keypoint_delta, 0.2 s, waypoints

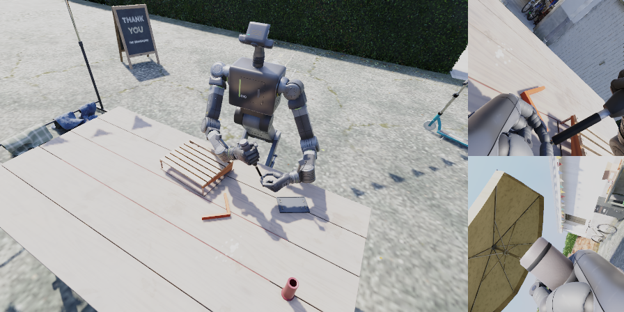R 151 633 819, 86 -51 6, -1 -12 -99, 0, tips 37 65 102, 20 35 72, 5 33 72, -9 29 68, -21 28 67. L 170 823 822, -87 13 48, 45 -22 87, 0, tips 18 -39 106, 20 -52 108, 6 -45 63, -10 -43 56, -22 -41 51. Base. Camera 948, 3 65 76, 100 -5 0

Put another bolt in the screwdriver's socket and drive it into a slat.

R500500500501500500501500500t498506496i502510482m500509484r498514482l499511480 L500499500t501495497i501506495m500500500r500500500l500500500 B500500500
